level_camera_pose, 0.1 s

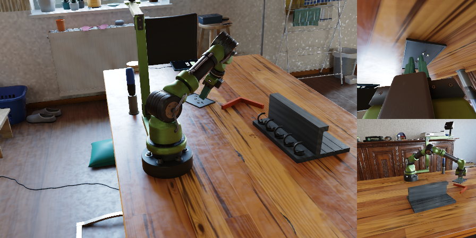R 87 656 1589, -42 89 21, -44 0 -90, 13. Camera 1447, -2 44 90, 100 4 0
R522664647458589521456500410013

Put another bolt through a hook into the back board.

R520664649
